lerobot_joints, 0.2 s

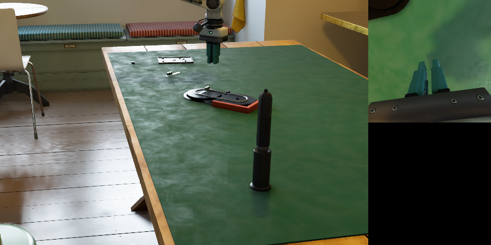R joints -54 80 103 69 95 74 117, 906 279 85, 0 0 -100, -72 69 0, 13. Torso joints 435. Base. Camera 410 -1707 578, 18 92 -34, 98 -19 0
{"j1.pos": -54.0, "j2.pos": 80.0, "j3.pos": 103.2, "j4.pos": 69.1, "j5.pos": 94.9, "j6.pos": 74.0, "j7.pos": 117.0, "grip.pos": 14, "t1.pos": 435.0, "forward.pos": 0.0, "left.pos": 0.0, "turn_left.pos": 0.0}

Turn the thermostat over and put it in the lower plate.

{"j1.pos": -54.0, "j2.pos": 80.0, "j3.pos": 103.2, "j4.pos": 69.3, "j5.pos": 94.9, "j6.pos": 74.0, "j7.pos": 116.8, "grip.pos": 14, "t1.pos": 435.0, "forward.pos": 7.3, "left.pos": 19.3, "turn_left.pos": -0.1}
